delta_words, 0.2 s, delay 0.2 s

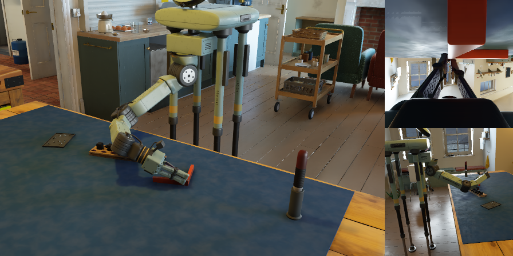R -18 671 1204, 89 44 -14, 16 0 99, 6. Base. Camera 707, 1 37 93, 100 -2 0

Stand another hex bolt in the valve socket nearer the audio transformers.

R left 3 up 37 away 3 tipnear 1 tipleft 1 close 2
